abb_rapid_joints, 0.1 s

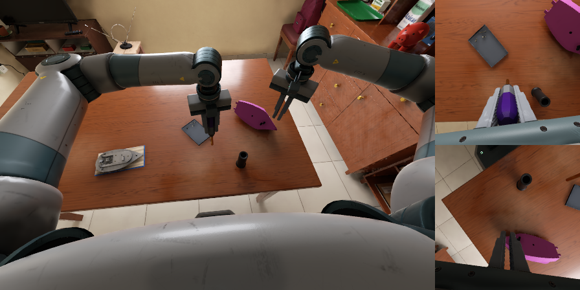R joints 77 55 -77 122 -95 96 -74, 507 -283 219, 0 0 -100, 65 76 0, 9. L joints 82 15 -87 113 -98 94 -76, 485 -17 195, 1 0 -100, 12 -99 0, 29. Torso joints 741. Base. Camera 123 -8 690, 50 -5 -86, -9 -100 0
T_ROB_R: MoveAbsJ [77.4,55.3,-76.5,122.3,-94.7,96.3,-73.8], vmax, fine, tool0;
T_ROB_R: g_MoveTo 9.2;
T_ROB_L: MoveAbsJ [81.6,15.4,-87.0,113.4,-98.4,94.2,-75.6], vmax, fine, tool0;
T_ROB_L: g_MoveTo 29.0;
Set_torso [741.5];
Set_base [0.0,0.0,0.0];

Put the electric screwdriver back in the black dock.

T_ROB_R: MoveAbsJ [77.4,55.1,-76.6,121.9,-94.7,96.3,-74.1], vmax, fine, tool0;
T_ROB_R: g_MoveTo 9.6;
T_ROB_L: MoveAbsJ [81.8,15.1,-86.9,113.4,-98.1,94.4,-75.6], vmax, fine, tool0;
T_ROB_L: g_MoveTo 19.0;
Set_base [0.0,0.2,0.0];
